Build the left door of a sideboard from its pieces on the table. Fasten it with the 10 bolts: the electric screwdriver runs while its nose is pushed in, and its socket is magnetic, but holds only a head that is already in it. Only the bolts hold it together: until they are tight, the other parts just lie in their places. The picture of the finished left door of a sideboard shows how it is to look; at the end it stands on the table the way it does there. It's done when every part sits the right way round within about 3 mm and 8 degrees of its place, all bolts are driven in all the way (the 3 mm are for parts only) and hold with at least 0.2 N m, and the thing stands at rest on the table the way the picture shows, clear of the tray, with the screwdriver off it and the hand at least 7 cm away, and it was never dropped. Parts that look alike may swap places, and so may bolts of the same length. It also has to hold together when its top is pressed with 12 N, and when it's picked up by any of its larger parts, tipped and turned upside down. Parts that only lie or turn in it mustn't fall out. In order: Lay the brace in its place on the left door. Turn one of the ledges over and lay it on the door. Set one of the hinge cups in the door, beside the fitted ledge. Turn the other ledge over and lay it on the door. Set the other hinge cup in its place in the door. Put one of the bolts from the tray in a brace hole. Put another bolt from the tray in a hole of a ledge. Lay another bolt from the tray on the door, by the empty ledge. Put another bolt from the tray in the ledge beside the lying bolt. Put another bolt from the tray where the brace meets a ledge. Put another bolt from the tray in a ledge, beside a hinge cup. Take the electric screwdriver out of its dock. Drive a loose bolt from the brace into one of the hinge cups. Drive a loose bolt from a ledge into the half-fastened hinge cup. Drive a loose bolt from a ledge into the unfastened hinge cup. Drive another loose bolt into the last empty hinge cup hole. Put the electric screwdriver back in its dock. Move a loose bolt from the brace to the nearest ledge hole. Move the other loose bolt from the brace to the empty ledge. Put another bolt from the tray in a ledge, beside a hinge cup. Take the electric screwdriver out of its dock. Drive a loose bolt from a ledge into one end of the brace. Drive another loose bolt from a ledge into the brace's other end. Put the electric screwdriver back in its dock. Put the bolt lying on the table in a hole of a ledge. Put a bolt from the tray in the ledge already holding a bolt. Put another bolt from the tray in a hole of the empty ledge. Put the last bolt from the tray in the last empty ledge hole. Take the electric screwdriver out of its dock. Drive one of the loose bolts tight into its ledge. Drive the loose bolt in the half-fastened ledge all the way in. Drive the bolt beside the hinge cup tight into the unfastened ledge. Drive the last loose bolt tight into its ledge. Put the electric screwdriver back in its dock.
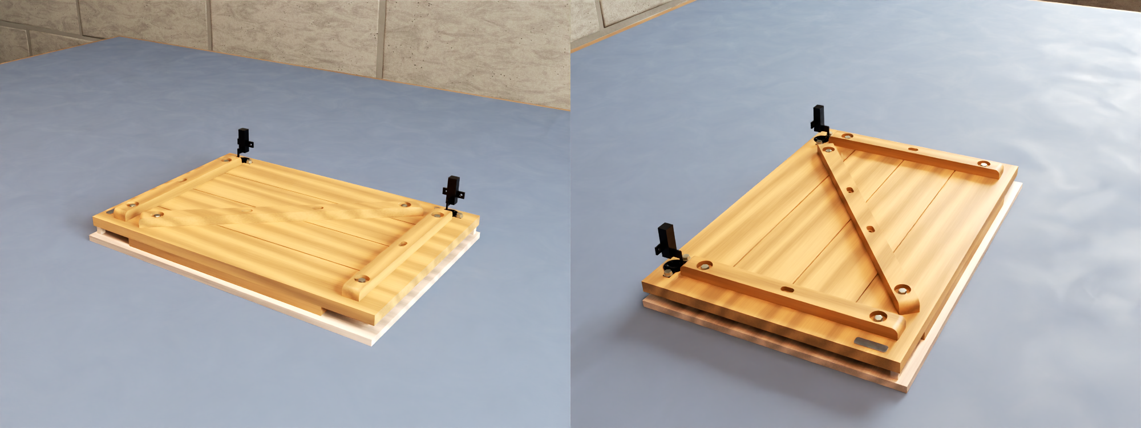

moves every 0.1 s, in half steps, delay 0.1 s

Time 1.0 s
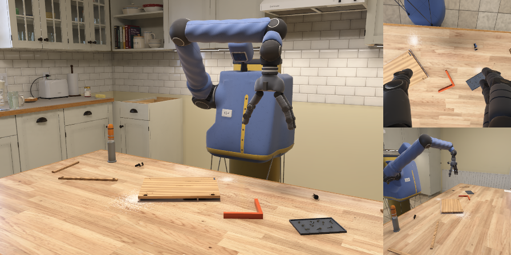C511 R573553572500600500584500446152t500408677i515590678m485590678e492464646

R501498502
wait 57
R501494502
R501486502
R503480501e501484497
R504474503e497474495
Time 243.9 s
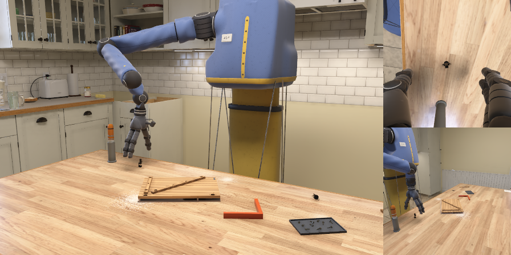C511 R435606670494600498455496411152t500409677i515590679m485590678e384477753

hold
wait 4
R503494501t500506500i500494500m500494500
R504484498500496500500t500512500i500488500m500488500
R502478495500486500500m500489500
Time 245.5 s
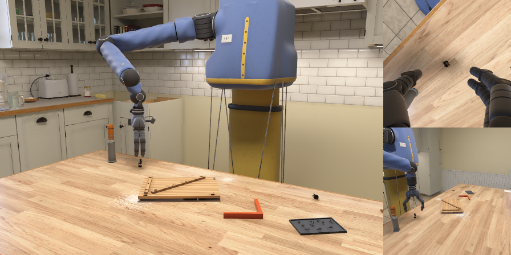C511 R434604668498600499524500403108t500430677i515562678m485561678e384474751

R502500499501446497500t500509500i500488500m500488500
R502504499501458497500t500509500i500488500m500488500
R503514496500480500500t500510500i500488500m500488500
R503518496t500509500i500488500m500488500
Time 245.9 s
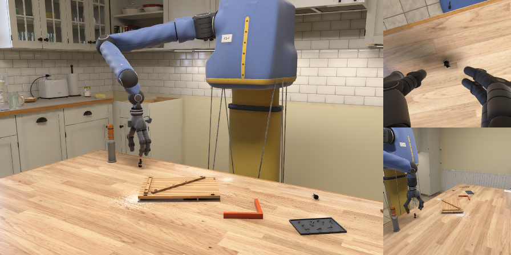C511 R434605667501600500566500425081t500442677i515546678m485545678e384473750

Rt500511500i500488500m500488500
R503500501500500500500t500512500i500488500m500488500
Rt500512500i500488500m500488500
Rt500512500i500488500m500488500
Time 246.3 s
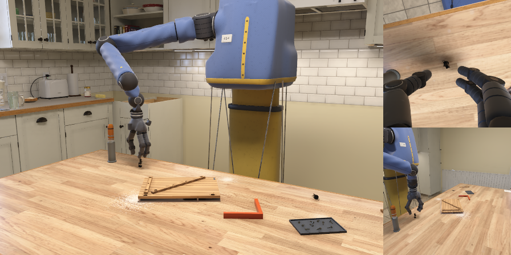C511 R434608667501600500568500427054t500455677i515532678m485530678e384475749

Rt500512500i500494500m500495500
Rt500513500i500494500m500495500
Rt500513500i500496500m500497500
Rt500502499i500498499
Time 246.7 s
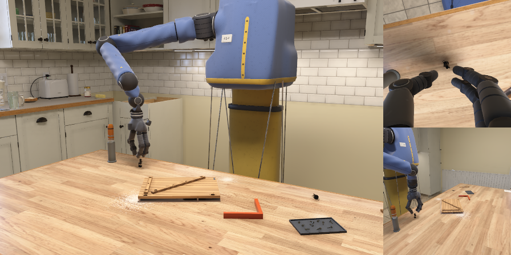C511 R434608667501600500568500427031t500468677i515522678m485521678e384475750

Rt500506498i500493498m500493498
Rt500512495i500489496m500489496
Rt500519493i500485495m500486494
hold
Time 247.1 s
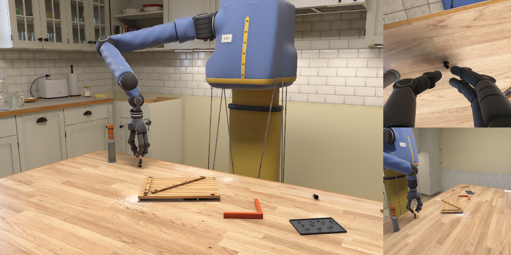C511 R434608667501600500568500427012t500479675i515514677m485514677e384475750

Rt500494504i500509503m500509503
hold
Ri500511504
hold
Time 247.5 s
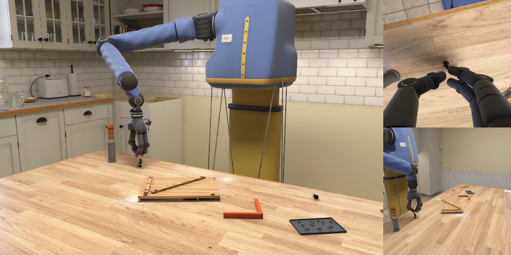C511 R434608667501600500568500427007t500484675i515514677m485513676e384475750

hold
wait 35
R503498501
R506508504e500500500
R508518507
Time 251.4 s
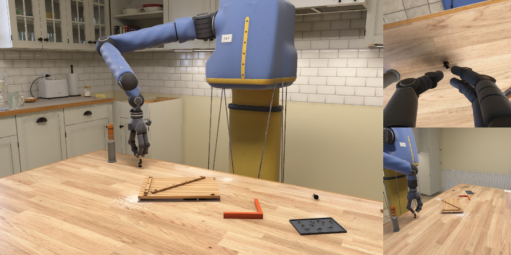C511 R434608667501600500568500427015t500480676i515518678m485518678e384475750

R507522505
R505520502
R503520501
R501516502
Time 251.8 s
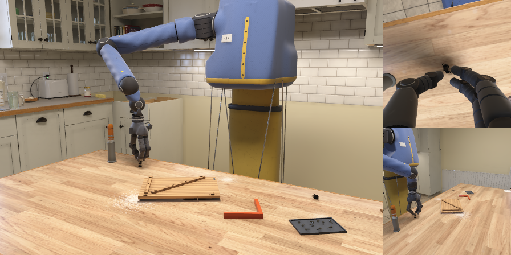C511 R435614668501600500568500427015t500480676i515518678m485518678e384477749

R503508501
hold
hold
hold
hold
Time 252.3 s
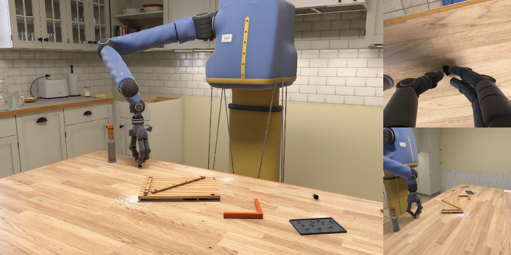C511 R435616668501600500568500427015t500480676i515518678m485518678e385478748

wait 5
Rt500504500i500495500m500496500
hold
Rt500504500i500495500
Rt500504500i500495500m500496500
Rt500504500i500495500m500496500
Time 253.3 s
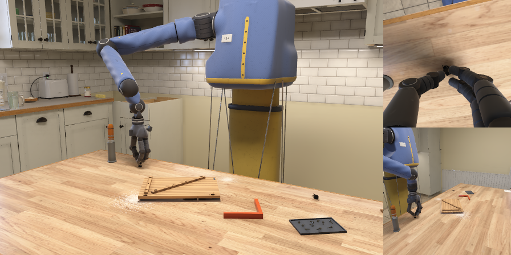C511 R435616668501600500568500427007t500484676i515513678m485514678e385478749

Rt500504500i500495500
Rt500502500i500499500m500496500
Rt500499500m500496500
Rt500501499i500498499m500499500
